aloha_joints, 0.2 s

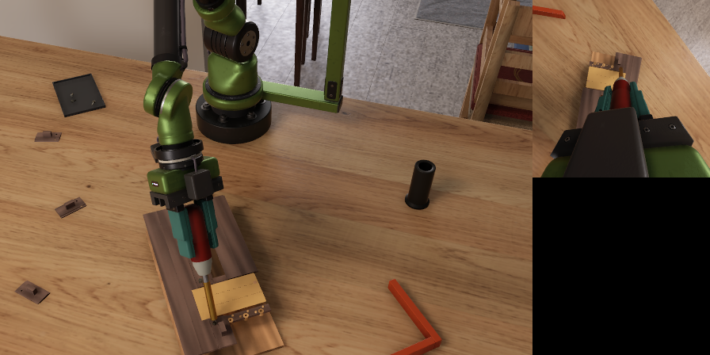R joints 19 25 35 99 -12 38 -59, 503 125 168, 39 30 -87, 82 -53 19, 31. Camera 1050 395 856, -70 -21 -68, -29 96 1
[0.333, 0.444, 0.610, 1.729, -0.205, 0.664, -1.021, 0.33]

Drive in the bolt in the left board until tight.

[0.334, 0.442, 0.611, 1.729, -0.204, 0.664, -1.022, 0.00]
